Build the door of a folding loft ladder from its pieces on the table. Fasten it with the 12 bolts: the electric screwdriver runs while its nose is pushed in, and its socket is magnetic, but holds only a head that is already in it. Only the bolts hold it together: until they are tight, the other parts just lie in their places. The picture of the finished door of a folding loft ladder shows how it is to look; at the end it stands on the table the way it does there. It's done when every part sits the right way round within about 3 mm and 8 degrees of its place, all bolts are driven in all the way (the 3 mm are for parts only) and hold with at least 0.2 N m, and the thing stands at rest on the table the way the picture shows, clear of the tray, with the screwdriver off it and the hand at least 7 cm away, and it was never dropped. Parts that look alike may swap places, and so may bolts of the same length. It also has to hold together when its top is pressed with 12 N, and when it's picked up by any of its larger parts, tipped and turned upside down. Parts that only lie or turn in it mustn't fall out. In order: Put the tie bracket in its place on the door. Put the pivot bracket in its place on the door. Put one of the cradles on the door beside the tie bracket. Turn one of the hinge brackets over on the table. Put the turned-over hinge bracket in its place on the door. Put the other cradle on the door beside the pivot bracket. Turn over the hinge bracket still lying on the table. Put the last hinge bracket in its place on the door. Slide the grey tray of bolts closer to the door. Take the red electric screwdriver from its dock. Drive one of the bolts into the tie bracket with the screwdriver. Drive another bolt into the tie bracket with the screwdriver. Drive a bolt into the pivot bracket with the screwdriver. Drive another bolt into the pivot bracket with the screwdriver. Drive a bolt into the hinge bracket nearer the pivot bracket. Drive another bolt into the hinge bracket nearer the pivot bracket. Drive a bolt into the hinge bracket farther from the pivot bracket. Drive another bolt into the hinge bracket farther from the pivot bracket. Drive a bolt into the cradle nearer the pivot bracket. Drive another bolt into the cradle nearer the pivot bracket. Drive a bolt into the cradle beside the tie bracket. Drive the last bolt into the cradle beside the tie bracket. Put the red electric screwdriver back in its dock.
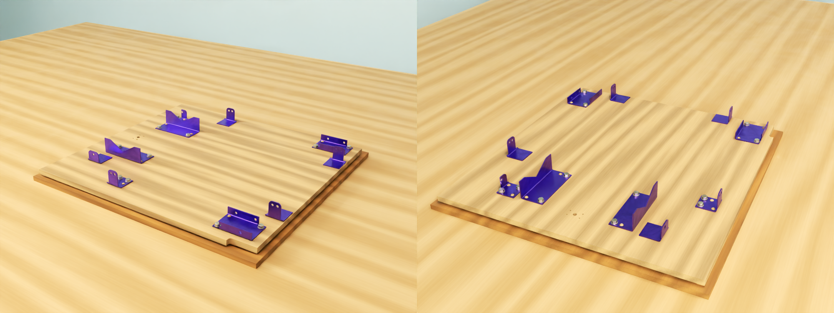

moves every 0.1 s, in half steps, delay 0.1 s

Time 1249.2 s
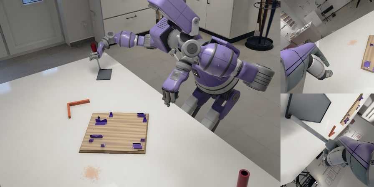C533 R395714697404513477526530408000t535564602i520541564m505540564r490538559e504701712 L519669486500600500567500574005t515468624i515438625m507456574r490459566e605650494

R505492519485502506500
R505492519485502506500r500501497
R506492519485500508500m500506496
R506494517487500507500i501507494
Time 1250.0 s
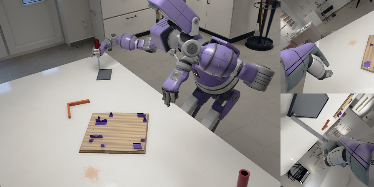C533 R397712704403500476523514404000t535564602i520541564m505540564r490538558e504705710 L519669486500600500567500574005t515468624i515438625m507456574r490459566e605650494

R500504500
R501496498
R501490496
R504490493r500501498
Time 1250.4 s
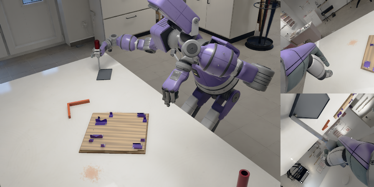C533 R397712704403499477523514404000t535564602i520541564m505540564r490538558e504706709 L519669486500600500567500574005t515468624i515438625m507456574r490459566e605650494

R509494488
R510502489
R505506495r500502498
R501506498m500507496
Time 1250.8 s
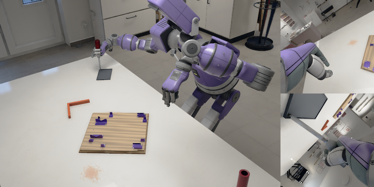C533 R398711702403499477523515404000t535564602i520541564m505540564r490537558e506707710 L519669486500600500567500574005t515468624i515438625m507456574r490459566e605650494

R500506500500502500500
R496504501500514498500
R492504502500530498500i501507494
R491502506500538500500
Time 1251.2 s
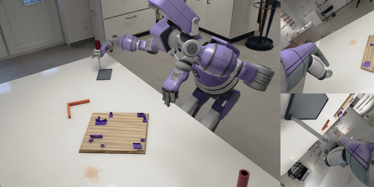C533 R398713702402500480519514403000t535564602i520541564m505540564r490538559e508708709 L519669486500600500567500574005t515468624i515438625m507456574r490459566e605650494

R494502508500538500500
R496502511498528500500r499501498
R499502513
R499500513
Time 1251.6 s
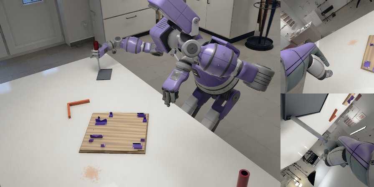C533 R396713705400500505495514401000t535564602i521541564m505540564r490538559e516712709 L519669486500600500567500574005t515468624i515438625m507456574r490459566e605650494

hold
R499498504
R500494502
R500490500
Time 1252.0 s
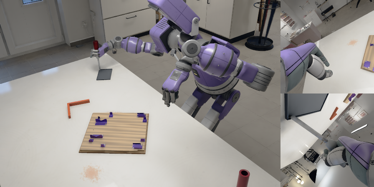C533 R396713706400500506494514401000t535564602i521541564m505540564r490538559e516712709 L519669486500600500567500574005t515468624i515438625m507456574r490459566e605650494

R501486498r500502498
hold
hold
R500498500
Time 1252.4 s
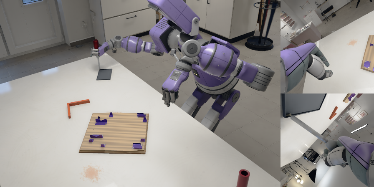C533 R396711706400499506493514401000t535564602i521541564m505540564r490538559e516711709 L519669486500600500567500574005t515468624i515438625m507456574r490459566e605650494

hold
Rr500501498
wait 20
Rr501502497
hold
hold
hold
Rr499502498
hold
hold
hold
hold
hold
hold
hold
hold
hold
hold
hold
R500498500500500498500
R496498499499498494500
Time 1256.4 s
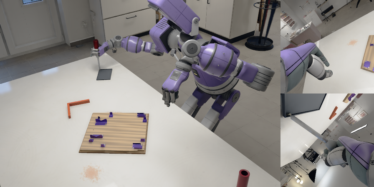C533 R396711706400499506494514401000t535564602i521541564m505540564r490538559e516711709 L519669486500600500567500574005t515468624i515438625m507456574r490459566e605650494

R491500496500496490500
R486504485508490482500
R483506471519484475500
R481508455529478473500r500501497
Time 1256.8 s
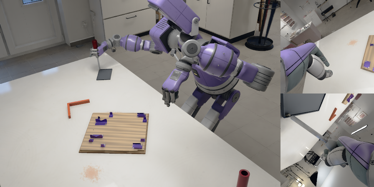C533 R395711705400505503498516401000t535564602i521541564m505540564r490538559e513708711 L519669486500600500567500574005t515468624i515438625m507456574r490459566e605650494

R482514449535478473500e455440521
R487516454532480478500
R492514465523486484500
R495510479512492491500
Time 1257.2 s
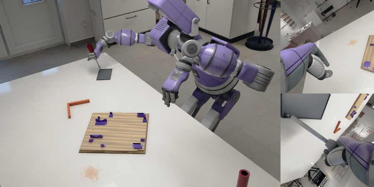C533 R391715695403523491517536408000t535564602i521541564m505540564r490538558e505696716 L519669486500600500567500574005t515468624i515438625m507456574r490459566e605651494

R498506492505496497500
R500502498r499501498
hold
hold
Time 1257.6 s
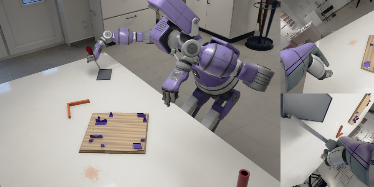C533 R390717692404527489522542412000t535564602i521541564m505540564r490538558e503693716 L519669486500600500567500574005t515468624i515438625m507456574r490459566e605650494

hold
Rr500502498
hold
hold
hold
Ri500507494
Rm499506495
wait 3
